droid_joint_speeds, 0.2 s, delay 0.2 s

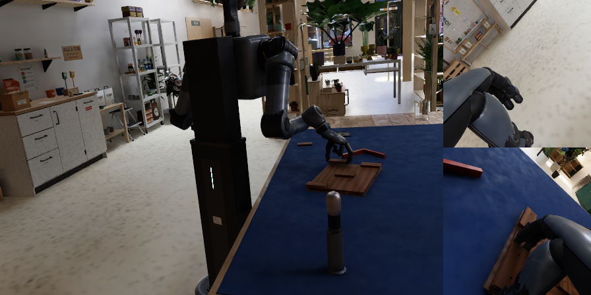R joints -36 13 -21 121 -34 -91 96, 271 -335 37, -8 0 -100, 15 -99 -1, 70, tips 17 1 124, 27 88 124, 6 88 124, -14 43 56. L joints -18 20 13 111 -13 -93 82, 335 545 105, 0 -1 -100, 9 -100 1, 46, tips 17 -15 124, 26 -78 125, 6 -78 125, -13 -40 67. Torso joints 728. Base. Camera -1265 -1074 576, 71 65 -25, 65 -75 -11

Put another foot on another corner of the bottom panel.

[0.02, 0.00, 0.01, -0.05, 0.01, 0.03, 0.01, 0.42, 0.000, 0.000, 0.000, 0.000, 0.000, 0.000, 0.000, 0.000, 0.000, 0.000, 0.000, 0.000, 0.00, 0.00, 0.00, 0.00, 0.00, 0.00, 0.00, 0.52, 0.000, 0.000, 0.000, 0.000, 0.000, 0.000, 0.000, 0.000, 0.000, 0.000, 0.000, 0.000, 0.000, 0.000, 0.000, 0.00]
